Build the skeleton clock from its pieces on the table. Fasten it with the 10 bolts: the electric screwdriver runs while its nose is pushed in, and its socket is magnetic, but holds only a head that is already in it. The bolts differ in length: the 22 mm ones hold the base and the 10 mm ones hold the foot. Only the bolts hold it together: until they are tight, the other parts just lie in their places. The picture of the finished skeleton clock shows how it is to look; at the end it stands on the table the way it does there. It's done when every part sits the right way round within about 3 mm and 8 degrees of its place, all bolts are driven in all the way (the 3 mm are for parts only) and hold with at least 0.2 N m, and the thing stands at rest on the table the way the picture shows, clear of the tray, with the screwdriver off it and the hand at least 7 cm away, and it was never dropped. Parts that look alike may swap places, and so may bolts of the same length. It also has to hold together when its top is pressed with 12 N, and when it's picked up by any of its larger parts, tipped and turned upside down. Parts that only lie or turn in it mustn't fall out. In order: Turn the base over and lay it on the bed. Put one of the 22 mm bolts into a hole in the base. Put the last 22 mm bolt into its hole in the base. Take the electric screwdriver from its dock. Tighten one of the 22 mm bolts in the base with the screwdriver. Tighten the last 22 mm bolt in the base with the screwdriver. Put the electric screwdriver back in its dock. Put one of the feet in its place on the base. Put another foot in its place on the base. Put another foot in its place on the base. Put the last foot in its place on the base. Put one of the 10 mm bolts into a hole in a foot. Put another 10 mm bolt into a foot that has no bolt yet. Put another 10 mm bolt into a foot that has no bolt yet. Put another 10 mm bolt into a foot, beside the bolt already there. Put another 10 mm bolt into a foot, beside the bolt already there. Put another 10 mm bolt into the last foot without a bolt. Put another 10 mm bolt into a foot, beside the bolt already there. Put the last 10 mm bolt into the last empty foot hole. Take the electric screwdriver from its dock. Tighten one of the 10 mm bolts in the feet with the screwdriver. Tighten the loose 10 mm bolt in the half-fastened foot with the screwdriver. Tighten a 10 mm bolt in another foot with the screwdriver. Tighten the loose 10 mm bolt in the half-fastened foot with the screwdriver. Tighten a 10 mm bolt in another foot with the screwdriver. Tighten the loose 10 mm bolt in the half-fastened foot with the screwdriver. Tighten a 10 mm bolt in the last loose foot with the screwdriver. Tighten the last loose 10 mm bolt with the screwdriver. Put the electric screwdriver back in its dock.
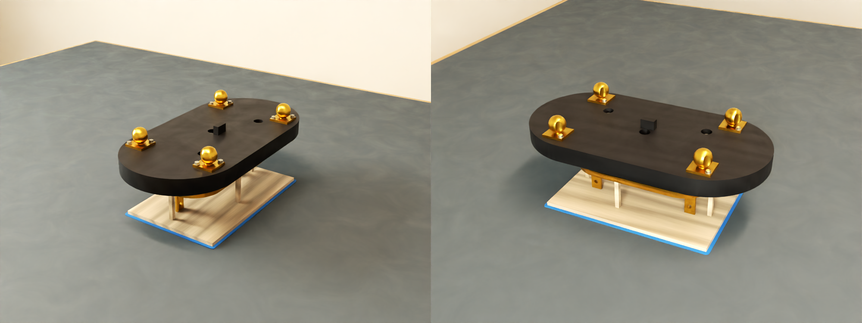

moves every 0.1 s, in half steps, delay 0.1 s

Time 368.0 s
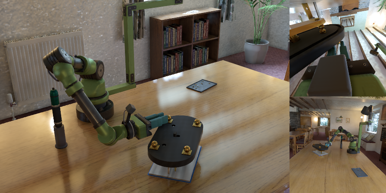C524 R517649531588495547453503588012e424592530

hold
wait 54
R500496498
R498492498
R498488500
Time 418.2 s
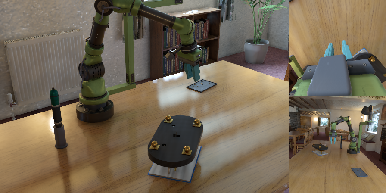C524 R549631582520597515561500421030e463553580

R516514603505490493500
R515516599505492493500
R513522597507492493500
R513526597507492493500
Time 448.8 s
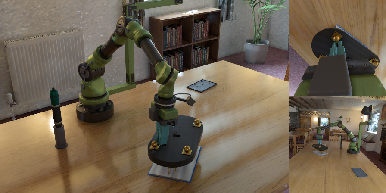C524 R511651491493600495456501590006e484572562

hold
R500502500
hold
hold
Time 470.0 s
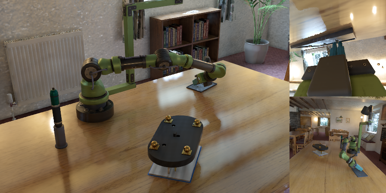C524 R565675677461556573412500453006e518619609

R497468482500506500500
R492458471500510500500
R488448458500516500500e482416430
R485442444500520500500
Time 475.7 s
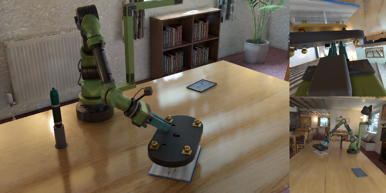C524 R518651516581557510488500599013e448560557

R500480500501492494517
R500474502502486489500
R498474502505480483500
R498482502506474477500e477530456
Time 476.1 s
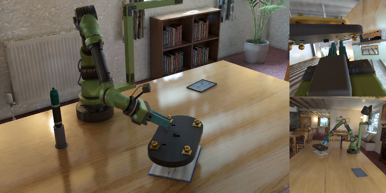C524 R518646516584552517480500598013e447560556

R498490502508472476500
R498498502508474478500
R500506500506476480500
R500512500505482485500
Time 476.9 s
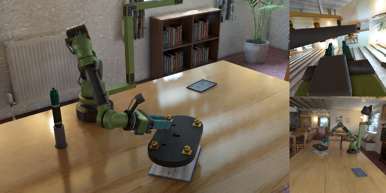C524 R517647517585530543455500589030e442574540

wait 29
R500500500502502500500
R500500500502508500500
R500500500500512500500
R500500500500514500500
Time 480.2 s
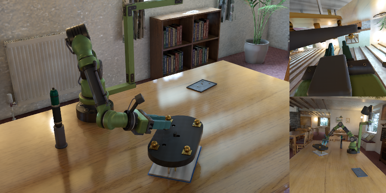C524 R517647517586530541457500590030e442574541

R500498500500514500500
R500500500500512500500
R500500498500508500500
hold
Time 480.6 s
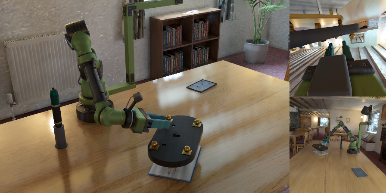C524 R517646517590530533465500594030e441571543

hold
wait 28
R500502500
R500506500
R500510500
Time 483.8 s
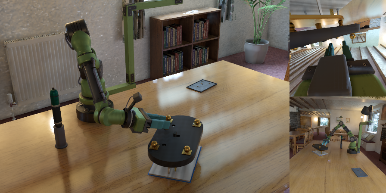C524 R517647517590530531468500595030e441571543

R500514500
R500514500
R500510500
R500508500
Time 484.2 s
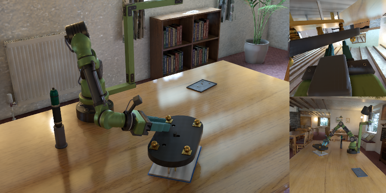C524 R517650517590530531467500595030e441572542

hold
R500502500
R500502500500498500470
hold
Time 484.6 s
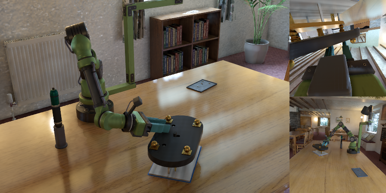C524 R517650517590530531467500595030e441573541

R500500500500500500500
hold
hold
hold
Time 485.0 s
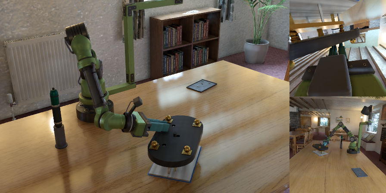C524 R517651517590530532467500594006e441573541

hold
hold
hold
hold
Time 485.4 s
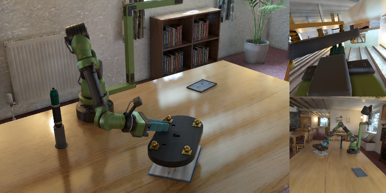C524 R517651517590530532467500594006e441573541

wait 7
R500496500
R500494500
R500488502499500504500
R503484504498500509500
R503480507495498515500
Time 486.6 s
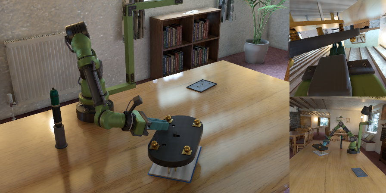C524 R517649517590531531467500594006e442572542

R507476513492496524500
R508474519488494535500
R509476525484492544500
R511480526481492550500
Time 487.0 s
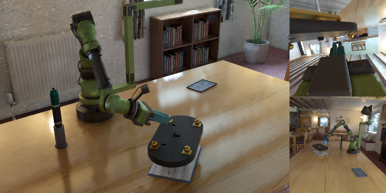C524 R518644520582548531465499594006e446563552

R511484524482494552500
R513488524479494551500
R513494526479492551500
R514500528480492553500
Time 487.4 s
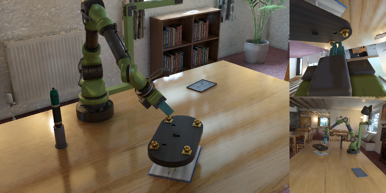C524 R521640525555580525460499592006e453555567

R512506528478494553500
R512512528477494549500
R511518526478494547500
R510522520481494540500
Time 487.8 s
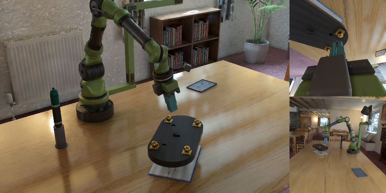C524 R524641531520597512456498590006e461554574

R507524515484494532500
R504524509488496521500
R503522507492498514500
R501518504
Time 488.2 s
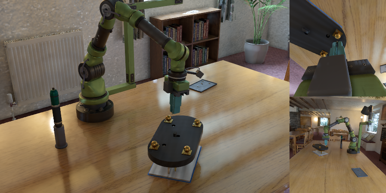C524 R526646534495600499453498588006e470557575

R498516502500500502500
R498512500
hold
R500502498
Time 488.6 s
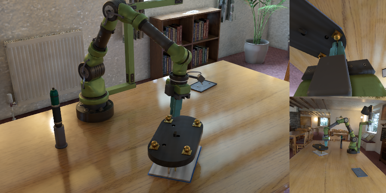C524 R526650535492600498453498588006e472558575

R500502500
hold
hold
hold
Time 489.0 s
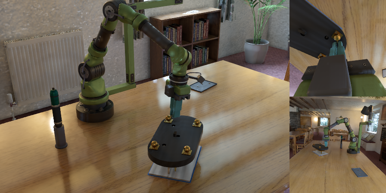C524 R526650535492600498453498588006e472558574

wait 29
R498502500
R498506500
R498506502
R498506502500500502500
R500506502
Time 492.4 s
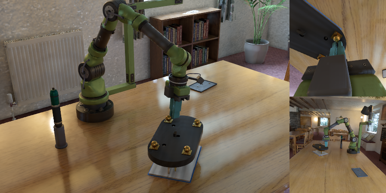C524 R525651535492600498453498588006e472558574

R500506500
R500504500
R500504500
hold
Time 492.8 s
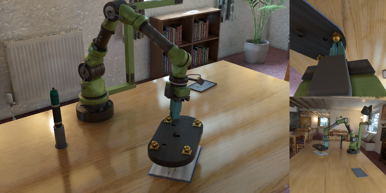C524 R525652535491600498453497588006e473559574

hold
R500500500
hold
hold
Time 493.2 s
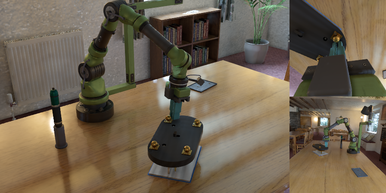C524 R525652536491600499452497588006e473559574

R500500500
R500502500
R500504500
R500506500
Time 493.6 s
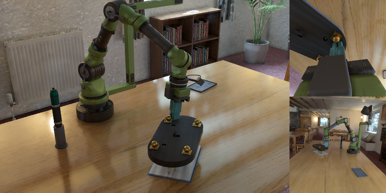C524 R525653536491600498452497588006e473559574

R500506500500500500514
R500502500500500500506
hold
hold
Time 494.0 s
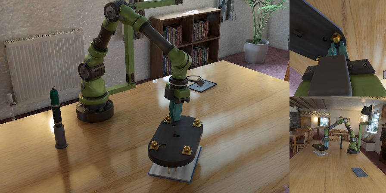C524 R525653535491600498452497588020e473559574

hold
hold
hold
hold
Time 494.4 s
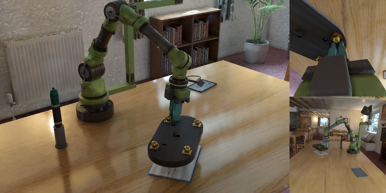C524 R525653535491600499452497588012e473559574

hold
hold
hold
hold
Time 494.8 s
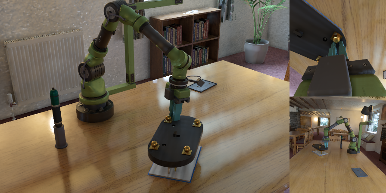C524 R525653535491600498452497588012e473559574

hold
hold
hold
hold
hold
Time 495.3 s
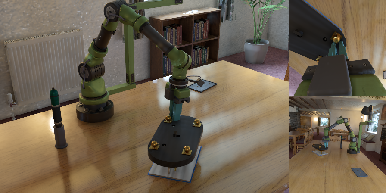C524 R525653535491600498452497588012e473559574

hold
hold
hold
hold
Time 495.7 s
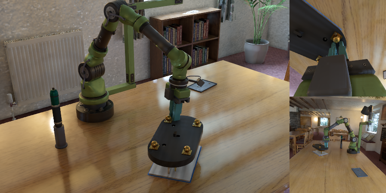C524 R525653535491600498452497588012e473559574

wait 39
R500496500
R500492500
R500488502
R503486506
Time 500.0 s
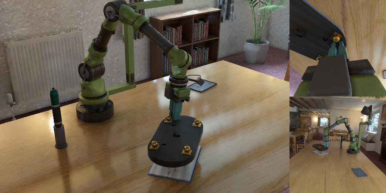C524 R525652536491600499453497588012e473559574

R507484515502498498500
R512486528503494493518
R519492545504490491500
R526500562506488489500
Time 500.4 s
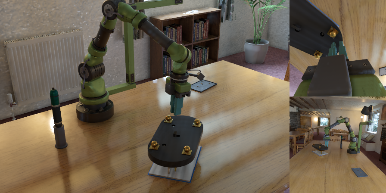C524 R527649540495600500450498586012e471557576

R532508579510484486500
R536512591511480486500
R539512598511480484500
R540514600513480483500
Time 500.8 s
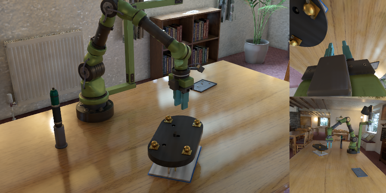C524 R535651558505600507439498579030e470556580

R539516598513480485500
R539518598515480485500e509506496
R537516599515480485500
R539514596515480485500
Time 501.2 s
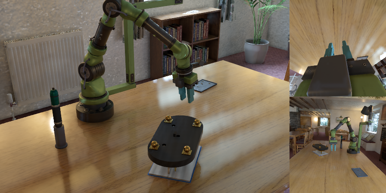C524 R543655580514597519427498568030e471556581

R541516598516480487500
R541516598516480487500
R541516598518480486500
R541516596518480488500
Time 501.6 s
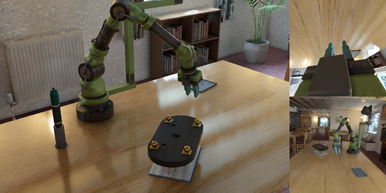C524 R552658602520593532417498556030e477559581

R541516596518480488500
R541516596518480488500
R541514598519480490500
R541514598519480490500
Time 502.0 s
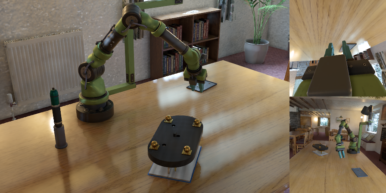C524 R561662624521585548409499542030e487566579

R541514596519480490500
R540514592521480492500e557564497
R540514594521480494500
R540516594519480494500
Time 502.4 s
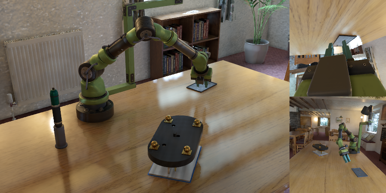C524 R570665645517576563404499527030e499578580

R540516594519480494500
R540516590519480494500
R537514589519482494500
R534512581518484497500
